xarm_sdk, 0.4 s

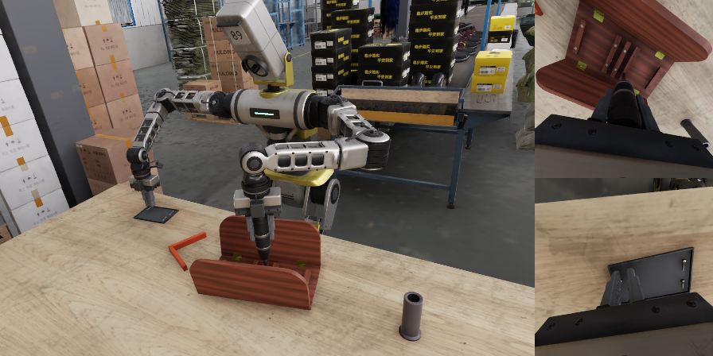R 306 -464 790, 0 1 -100, -16 99 1, 14. L 481 208 944, 0 0 -100, -52 86 0, 38. Base. Camera 1087 664 1462, -74 -52 -43, -53 84 -10
right.set_servo_cartesian([305.6, -463.8, 789.5, 179.7, 0.1, -170.6])
right.set_gripper_position(104)
left.set_servo_cartesian([481.0, 207.5, 943.6, -179.9, 0.2, -148.8])
left.set_gripper_position(290)
base.move(0.0, 0.0, 0.0)

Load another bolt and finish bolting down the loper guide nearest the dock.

right.set_servo_cartesian([309.2, -463.4, 777.5, 179.8, 0.0, -170.6])
left.set_servo_cartesian([480.2, 208.1, 937.6, -180.1, -0.2, -148.8])
left.set_gripper_position(0)
